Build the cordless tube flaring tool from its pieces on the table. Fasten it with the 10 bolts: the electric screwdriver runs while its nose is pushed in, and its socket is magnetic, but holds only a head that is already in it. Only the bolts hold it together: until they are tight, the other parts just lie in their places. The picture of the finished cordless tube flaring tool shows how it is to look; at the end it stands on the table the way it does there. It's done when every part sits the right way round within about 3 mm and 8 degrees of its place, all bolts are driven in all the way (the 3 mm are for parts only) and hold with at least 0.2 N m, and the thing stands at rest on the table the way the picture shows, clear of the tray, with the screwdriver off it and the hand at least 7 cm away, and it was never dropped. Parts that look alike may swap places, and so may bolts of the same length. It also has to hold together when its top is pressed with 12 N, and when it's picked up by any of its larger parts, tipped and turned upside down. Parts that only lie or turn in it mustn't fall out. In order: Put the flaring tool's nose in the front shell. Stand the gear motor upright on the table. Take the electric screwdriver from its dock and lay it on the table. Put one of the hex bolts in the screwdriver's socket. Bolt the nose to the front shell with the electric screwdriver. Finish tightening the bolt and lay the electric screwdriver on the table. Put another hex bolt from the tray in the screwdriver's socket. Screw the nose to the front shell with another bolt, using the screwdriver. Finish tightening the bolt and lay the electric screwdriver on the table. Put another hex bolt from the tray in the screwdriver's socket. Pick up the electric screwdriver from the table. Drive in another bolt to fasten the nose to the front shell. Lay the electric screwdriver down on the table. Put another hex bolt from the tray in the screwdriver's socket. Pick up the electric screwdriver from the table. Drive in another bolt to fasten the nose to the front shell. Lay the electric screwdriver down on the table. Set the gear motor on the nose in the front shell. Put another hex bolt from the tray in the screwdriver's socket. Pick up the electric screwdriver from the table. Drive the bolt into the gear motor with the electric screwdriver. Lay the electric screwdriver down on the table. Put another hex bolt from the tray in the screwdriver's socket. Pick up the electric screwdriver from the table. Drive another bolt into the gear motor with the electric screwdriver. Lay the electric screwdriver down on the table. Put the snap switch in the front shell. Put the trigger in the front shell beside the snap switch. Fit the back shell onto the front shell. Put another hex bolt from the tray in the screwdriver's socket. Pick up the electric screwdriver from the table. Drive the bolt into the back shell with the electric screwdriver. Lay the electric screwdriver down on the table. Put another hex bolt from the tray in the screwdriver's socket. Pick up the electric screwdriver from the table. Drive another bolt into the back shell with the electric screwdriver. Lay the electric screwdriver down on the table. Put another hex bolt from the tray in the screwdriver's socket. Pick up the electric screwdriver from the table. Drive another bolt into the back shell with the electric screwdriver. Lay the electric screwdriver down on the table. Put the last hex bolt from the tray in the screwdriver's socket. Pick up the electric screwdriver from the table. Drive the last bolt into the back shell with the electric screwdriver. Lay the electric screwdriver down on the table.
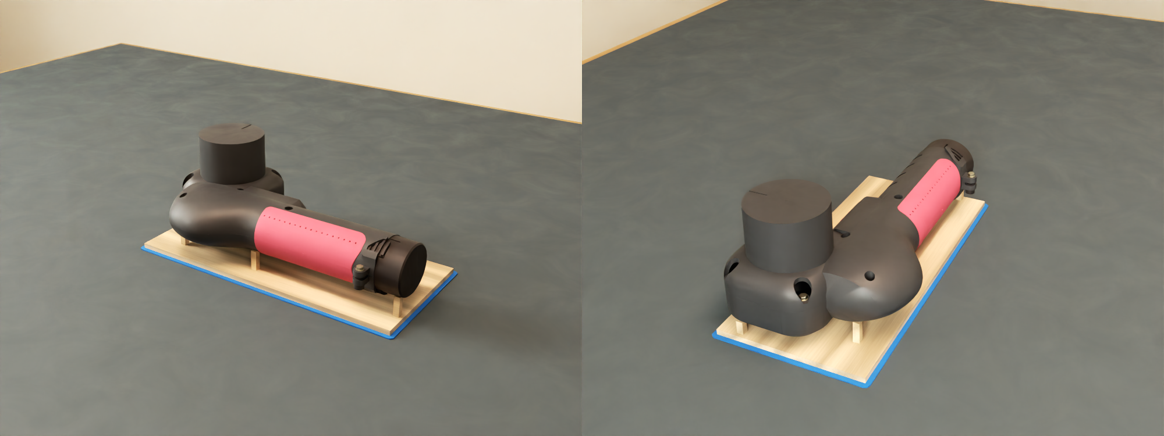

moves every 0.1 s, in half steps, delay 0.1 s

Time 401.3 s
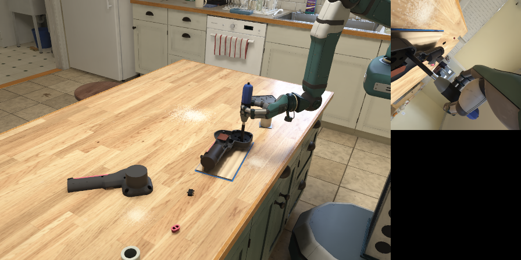C528 R551616517406500533467502406043t515517625i524576625m506576625e618524529

hold
R500500500
Rt500506500i500496500m500496500
Rm500495500
Rt500506500i500496500
Rt500505500i500496500m500495500
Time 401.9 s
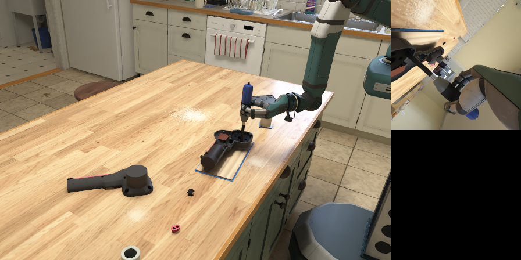C528 R551616517406500533467502406035t515522625i524573625m506572625e618524529

Rt500504500i500496500m500495500
Rt500505500i500496500m500495500
Rt500499500i500496500m500501500
Rt500506499i499499500m500498499
Rt501518495i499494498m500492497
Rt503530490i498488497m500487495
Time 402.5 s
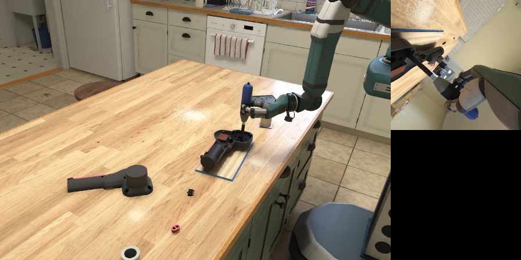C528 R551616517406500533467502406029t515525625i524569625m506569625e618524529

Rt503531488i498486496m499485494
Ri498485496m499484494
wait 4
Ri498484495
hold
hold
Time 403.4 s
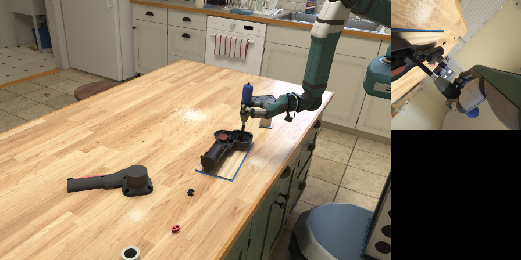C528 R551616517406500533467502406026t515528624i524569625m506569625e618524529

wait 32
Rt503529489
hold
hold
hold
hold
hold
hold
hold
hold
hold
hold
hold
R500502500
R502506500
R502508500
R500510500
